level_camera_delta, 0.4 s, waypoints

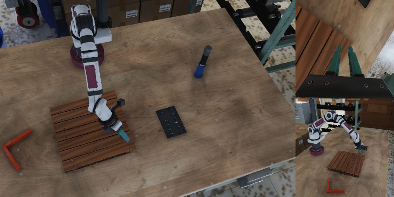R -3 1122 498, 41 91 -9, 69 -37 -63, 19. Camera 1210, 7 85 52, 100 -8 0

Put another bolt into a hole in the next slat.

R599519564542516469505
